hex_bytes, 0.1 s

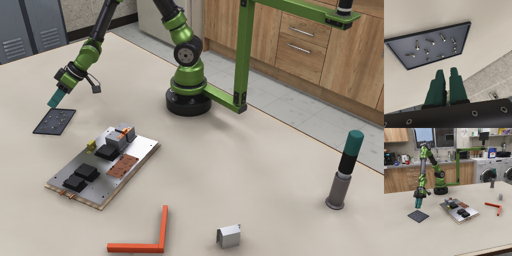R -468 678 1071, -64 73 -25, 9 -25 -96, 12. Camera 757, 0 59 81, 100 0 0

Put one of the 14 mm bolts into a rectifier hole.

7EC7B38507DF79D719DEF
